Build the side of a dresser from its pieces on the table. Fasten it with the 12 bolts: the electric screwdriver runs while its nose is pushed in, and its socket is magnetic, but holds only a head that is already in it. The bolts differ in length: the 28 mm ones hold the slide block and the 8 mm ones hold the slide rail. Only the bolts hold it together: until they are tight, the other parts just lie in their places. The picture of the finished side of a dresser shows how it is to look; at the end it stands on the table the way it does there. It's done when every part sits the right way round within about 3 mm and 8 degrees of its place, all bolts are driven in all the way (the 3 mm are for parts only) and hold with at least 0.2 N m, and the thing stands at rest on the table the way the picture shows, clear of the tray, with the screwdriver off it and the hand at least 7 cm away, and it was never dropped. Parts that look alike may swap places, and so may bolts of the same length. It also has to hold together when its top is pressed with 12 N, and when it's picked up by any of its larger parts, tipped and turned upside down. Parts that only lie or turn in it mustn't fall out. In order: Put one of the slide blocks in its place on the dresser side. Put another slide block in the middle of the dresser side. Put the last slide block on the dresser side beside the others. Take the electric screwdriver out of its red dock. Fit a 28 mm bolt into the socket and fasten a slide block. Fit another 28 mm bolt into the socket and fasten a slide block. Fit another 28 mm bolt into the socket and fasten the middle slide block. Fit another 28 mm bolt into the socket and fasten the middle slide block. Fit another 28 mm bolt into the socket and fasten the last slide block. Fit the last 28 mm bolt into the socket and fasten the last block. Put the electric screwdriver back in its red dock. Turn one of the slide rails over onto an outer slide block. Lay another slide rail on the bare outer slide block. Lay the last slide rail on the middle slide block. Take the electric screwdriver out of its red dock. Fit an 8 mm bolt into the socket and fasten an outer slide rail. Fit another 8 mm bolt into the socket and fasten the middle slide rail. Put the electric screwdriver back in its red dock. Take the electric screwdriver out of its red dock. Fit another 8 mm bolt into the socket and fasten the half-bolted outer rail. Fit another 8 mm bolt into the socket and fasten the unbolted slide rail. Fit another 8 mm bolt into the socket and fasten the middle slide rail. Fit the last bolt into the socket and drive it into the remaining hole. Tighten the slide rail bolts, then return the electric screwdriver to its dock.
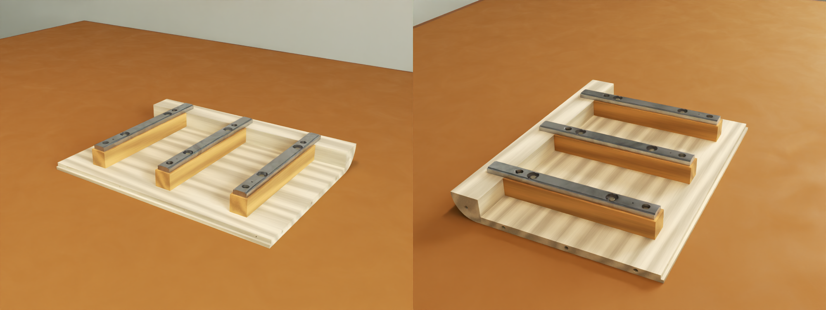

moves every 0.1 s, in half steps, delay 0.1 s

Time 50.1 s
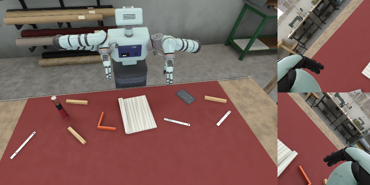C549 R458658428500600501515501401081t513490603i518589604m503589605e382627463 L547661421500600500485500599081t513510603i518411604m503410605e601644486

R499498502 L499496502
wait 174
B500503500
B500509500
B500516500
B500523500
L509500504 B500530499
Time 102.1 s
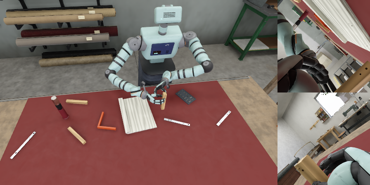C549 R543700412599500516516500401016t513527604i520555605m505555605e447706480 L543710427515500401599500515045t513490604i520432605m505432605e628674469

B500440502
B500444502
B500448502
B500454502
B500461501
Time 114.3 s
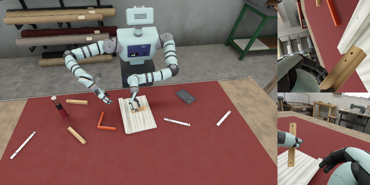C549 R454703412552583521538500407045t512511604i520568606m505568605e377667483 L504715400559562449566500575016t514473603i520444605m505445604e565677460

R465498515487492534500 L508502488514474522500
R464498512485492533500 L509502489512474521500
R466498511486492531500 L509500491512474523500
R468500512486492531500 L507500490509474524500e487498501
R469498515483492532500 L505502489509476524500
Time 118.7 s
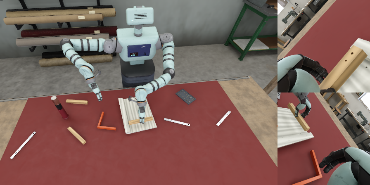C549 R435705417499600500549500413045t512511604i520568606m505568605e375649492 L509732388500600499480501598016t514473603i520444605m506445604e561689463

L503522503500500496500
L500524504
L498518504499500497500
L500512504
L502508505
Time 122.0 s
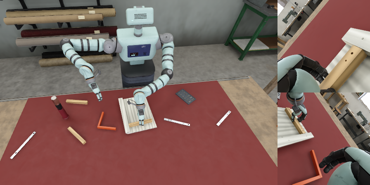C549 R435705417499600500549500413045t512511604i520568606m505568605e375649492 L509740389503600499480502598016t514473603i520444605m506445604e558691464

hold
L499500502
hold
L500496500t501481493i499511497m499510497
Lm499510496
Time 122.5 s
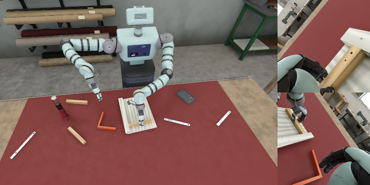C549 R435705417499600500549500413045t512511604i520568606m505568605e375649492 L508740388504600499480502598010t514469602i520447604m505446604e558691464

L503498499
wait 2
Lm500509496
Lt502482492
L503498503
hold
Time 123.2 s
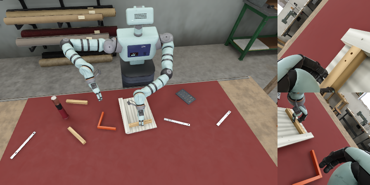C549 R435705417499600500549500413045t512511604i520568606m505568605e375649492 L508740388503600499480502598010t514470603i520448604m505448604e557690464

hold
L502498505
hold
hold
Lt501483493m499510496
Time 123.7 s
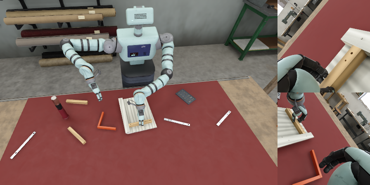C549 R435705417499600500549500413045t512511604i520568606m505568605e375649492 L508740388503600499480502598010t514470603i520447605m505447605e558690464

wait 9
Lt502483493
hold
Lm500510495
hold
hold
L501498503
hold
hold
hold
hold
hold
hold
hold
hold
Lt501483493
hold
hold
hold
hold
hold
Li498509497
Lt500492498i499504499m500505498
Lt500501500i501500500m500499500
Li501499500
Lt500501500i500498500m500498500
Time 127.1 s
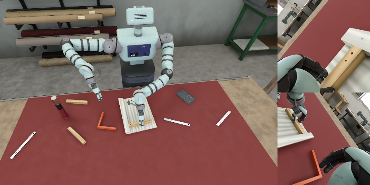C549 R435705417499600500549500413045t512511604i520568606m505568605e375649492 L508740388503600499480502598012t514471603i520447605m506447604e558691464

Lm500498500
Lm500499500
Lt500507500i500494500m500494500
Lt499514501i500488501m500488501
Lt499515501m500489501
Li500493500m500493500
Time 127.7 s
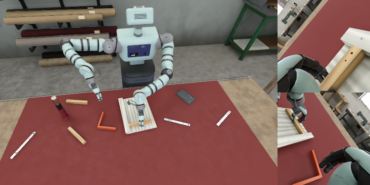C549 R435705417499600500549500413045t512511604i520568606m505568605e375649492 L508741388503600499480502598032t514481604i520437605m506437605e558691464

Li500497500m500497500
hold
Lt500501500i500499500
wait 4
Lt500501500
hold
hold
L501492503
L501482503
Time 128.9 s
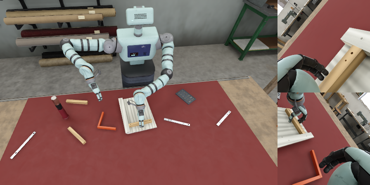C549 R435705417499600500549500413045t512511604i520568606m505568605e375649492 L508741388503600499480502598045t513489604i520432605m506432605e558691464

L501466503
L500450504
L502442505
L505440504
L503448503
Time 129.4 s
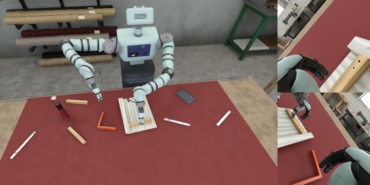C549 R435705417499600500549500413045t512511604i520568606m505568605e375649492 L508731389503600499480502598045t513490604i520432605m506432605e559688463

L504464502
L504478502
hold
hold
hold
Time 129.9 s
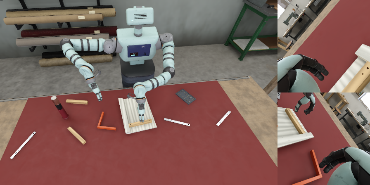C549 R435705417499600500549500413045t512511604i520568606m505568605e375649492 L509723389503600499480502598045t513490604i520432605m506432605e560685462

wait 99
R500498500500502500500
R498500495500506500500
R492504483500512500500
R483508466500522500500 L501496503
R478512453500530500500
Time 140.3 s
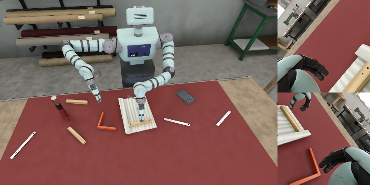C549 R433706413500600501541501409045t512511604i520568606m505568605e375653489 L509723389503600499480502598045t513490604i520432605m506432605e560685462

R473514444499534502500
R471516439497538501500
R472516437497538501500
R471516439499538502500
R470518440499538502500
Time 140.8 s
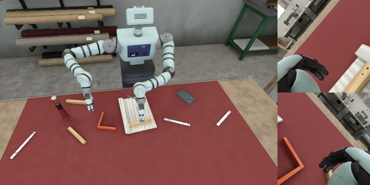C549 R426711397500600501511501401045t512511604i520568606m505568605e378663482 L509723388503600499480502598045t513490604i520432605m506432605e560685462

R470516440497538501500
R468516440497538501500
R468516440497538503500
R472512441497538503500
R473512439499538502500
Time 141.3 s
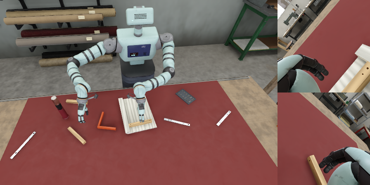C549 R417717380501600501476501403045t512511604i520568606m505568605e385673470 L508723388503600499480502598045t513490604i520432605m506432605e560685462

R472514437499538502500
R473516439497536501500
R474516442497534503500
R477514450497530503500
R484508467497520501500
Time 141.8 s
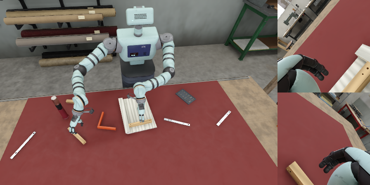C549 R409722363501600501445502416045t512511604i520568606m505568605e400678457 L509723388503600499480502598045t513490604i520432605m506432605e560685462

R492502483497512501500
R495498496
hold
R501496503499500502500
hold
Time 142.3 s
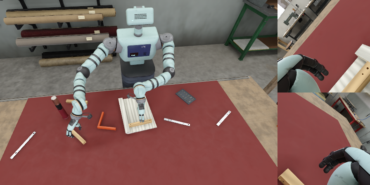C549 R406723359501600500439501421045t512511604i520568606m505568605e406678452 L508723389503600499480502598045t513490604i520432605m506432605e560685462

hold
hold
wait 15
R503498503
R503506503
R501518503
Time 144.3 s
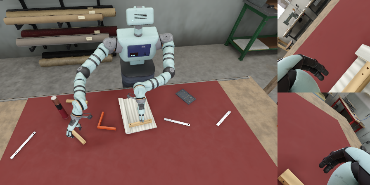C549 R407724359500600500439500421045t512511604i520568606m505568605e407679452 L509723388503600499480502598045t513490604i520432605m506432605e560685462

R502534501
R502544501
R504546502
R505542504500502500500
R505534504
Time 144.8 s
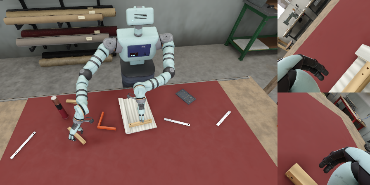C549 R407735358500600501438501421045t512511604i520568606m505568605e410683452 L508723388503600499480502598045t513490604i520432605m506432605e560685462

R503526503
R500520504
R502516505
R502510505
R503504503
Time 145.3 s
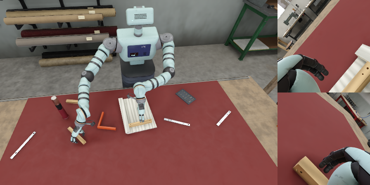C549 R407743358500600501438501422045t512511604i520568606m505568605e413686451 L509723388503600499480502598045t513490604i520432605m506432605e560685462

hold
hold
hold
R502494505
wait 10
Rt500505500i500495500m500495500
hold
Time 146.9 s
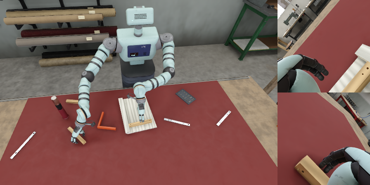C549 R407744358500600501438501422045t512511604i520568606m505568605e413687451 L509723388503600499480502598045t513490604i520432605m506432605e560685462

Rt500505500i500495500m500495500
Rt500504500i500494500m500495500
Rt500504500m500496500
Rm500497500
Rt500501500i500498500
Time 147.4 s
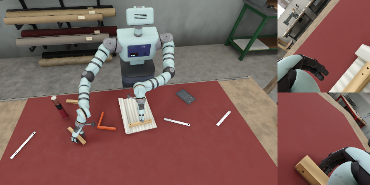C549 R407744358500600501438501422029t512518604i520559606m505559605e413687451 L509723388503600499480502598045t513490604i520432605m506432605e560685462

Rt501508499i499495499m500496499
Rt501513497i499492498m500493498
Rt502520495i499489497m500490497
Rt502517495i499490497m499491497
Ri499490497m499491497
Rt501517494i498489497
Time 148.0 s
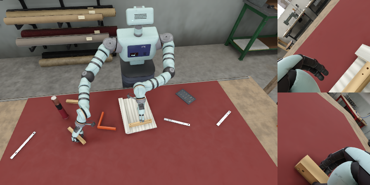C549 R407744358500600501438501422017t513525603i520554605m505554604e413687451 L508723388503600499480502598045t513490604i520432605m506432605e560685462

Rm500491497
Rt502518494
hold
hold
hold
Ri499490497
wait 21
L503494503
R503482503 L501484503
R503466503 L498472504499502497500
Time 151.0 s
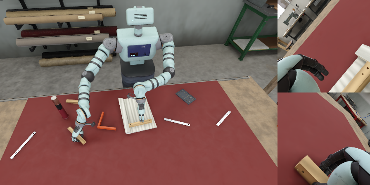C549 R407744358500600501438501422016t513525604i520553605m505554604e413687451 L509723388503600499480502598045t513490604i520432605m506432605e560685462

R503440503 L498462505501506492500
R500416504e484464497 L497458507504510486500
R504406506498498499500 L492464507503516479500
R510406507499498497500 L490474507503520475500
R522418510497494492500 L490480507502522472500e476472496
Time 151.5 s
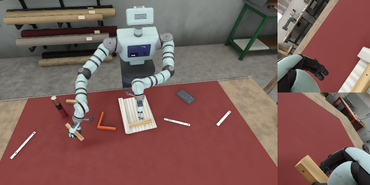C549 R407727358500600500438500421016t513525604i520553605m505554605e408680452 L507715389514599500488502599045t513490604i520432605m506432605e558680461

R536438516491488487500 L491482509502524472500
R546456521487482481500 L492482507500522471500
R554468522487480476500 L490482508499522473500
R556474521487478475500 L491482509497522472500
R557474519487478475500 L494480508495522472500
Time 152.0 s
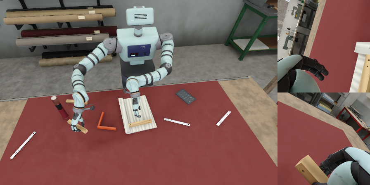C549 R418712362514599492449500414016t513525604i520553605m505554605e399677457 L505710390539592495510502599045t513490604i520432605m506432605e552674460

R559476520488478473500 L496480509495522472500
R561476521489478471500 L495482511494524473500
R560474518490478469500 L495482511493524473500
R559474516490476469500 L493480510492522474500
R560474514492476470500e501512503 L493480510492522474500
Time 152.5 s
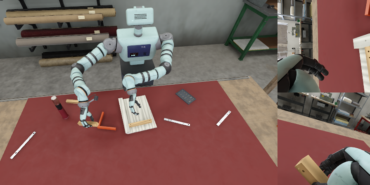C549 R435706366541590487467501405016t513525604i520553605m505554605e394679462 L504706392559578479533501595045t513490604i520432605m506432605e551672460

R560474514493478471500 L493482510490522474500
R561474515494478469500 L492482512487522475500
R561476515496478470500 L492482512487522476500
R561476516496478470500 L495482511485522476500
R563478520499478469500 L496482509485524476500
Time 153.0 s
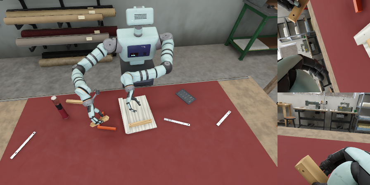C549 R452699369566575493488501401016t513525604i519553605m505553605e395683462 L501701393569558457552501585045t513490604i520432605m506432605e553670459

R563478520501478470500 L494484508484524477500e512484499
R560476518501478470500 L495484511483522479500
R560476518501478470500 L495482511483522479500
R562476517502478470500 L498482510480522480500
R565474516504478471500 L498484510480522480500
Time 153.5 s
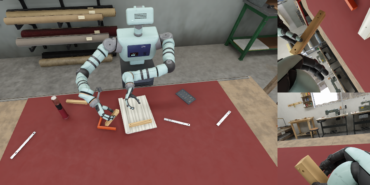C549 R469693374584553509510501400016t513525604i519553605m505553605e402690460 L500696395567534434570500572045t513490604i520432605m506432605e557667459

R564474518506478472500 L496484509480522482500
R564472518506478472500t501518493 L493482510477524483500
R563472520507478470500 L496482509477522483500
R564476518509478471500 L499484508482518487500e512480499
R563478515510480474500t502518494 L499488506486514492500
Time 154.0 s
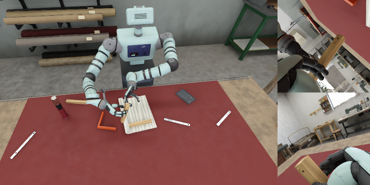C549 R488685379592524532533500406016t513525603i519553605m505554605e417696454 L498691396553506416584500554045t513490604i520432605m506432605e563662458

R561478515512480474500 L500492504492508494500
R556478517511482476500 L501494503495504498500
R544482515508486482500 L501496503498502499500
R528488511505490489500
R513494506502496495500
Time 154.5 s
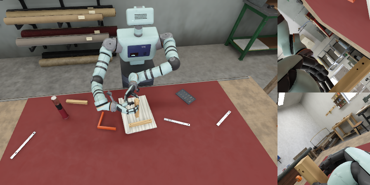C549 R502680383588503547547500412016t512525604i519553605m505553605e428698450 L497690396548499412588500548045t513490604i520432605m506432605e564661458

R505496504
R501496503500500500500
R501496503 L503496503
hold
hold
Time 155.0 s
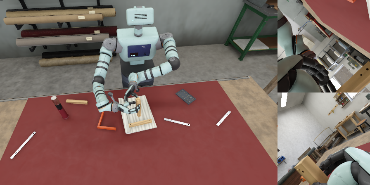C549 R503680383587500549549500413016t512525604i519553605m505553605e430698450 L497690396548499412588499548045t513490604i520432605m506432605e564661458

hold
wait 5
Rt503518494
hold
hold
hold
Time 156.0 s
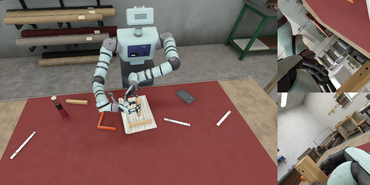C549 R503680383587500549549500413016t513525604i519553605m505553604e430698450 L497690396548499412588499548045t513490604i520432605m506432605e564661458

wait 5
L504496500
L507496494
L511498485501498498500
L515498481
L516496479499498497500
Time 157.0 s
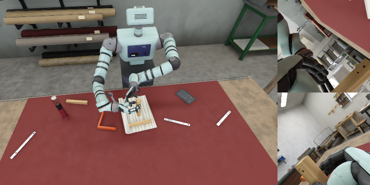C549 R503680383587500549549500413016t513525604i519553605m505553604e430698450 L499690394549499413587498549045t513490604i520432605m506432605e564660458

L516496479
L517496477501498498500
L516496479502500496500e500488500
L513498486501500498500
L507498494
